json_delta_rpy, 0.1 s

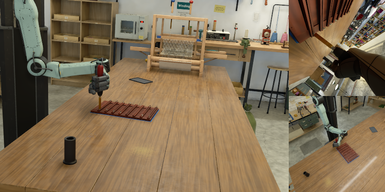R 409 241 146, 48 -87 -11, 86 49 -11, 0, tips 44 78 122, 27 50 78, 7 49 78, -13 43 74. Base. Camera 1913 -158 566, -87 40 -28, 40 91 7

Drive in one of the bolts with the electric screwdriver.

{"arm": {"position": {"x": 0.0, "y": 0.0, "z": -0.3}, "middle": {"middle_x": -1.0, "middle_y": -0.5, "middle_z": -0.4}}}
